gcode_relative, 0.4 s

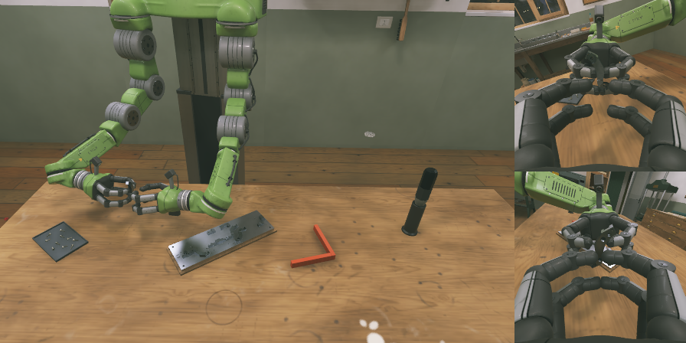R 524 -2 125, 5 99 -12, 97 -2 24, 3, tips 18 -10 131, 18 10 131, -18 6 129, -18 -6 129. L 523 19 127, 1 -99 -13, -97 2 -25, 18, tips 18 17 131, 18 -17 130, -18 -17 131, -18 17 130. Base. Camera 1163 556 717, -81 -21 -55, -26 96 1

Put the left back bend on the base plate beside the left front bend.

T1 G91 G1 X0.0 Y0.0 Z0.0 A0.0 B0.0 C0.0 S0.0
T2 G91 G1 X-0.9 Y-14.5 Z-0.4 A0.1 B0.1 C1.3 S11.8
T2 M100 (thumb) 0.0 -1.5 0.8
T2 M100 (index) 0.0 1.1 0.0
T2 M100 (middle) 0.0 -0.2 0.9
T2 M100 (ring) 0.0 -1.1 -0.1
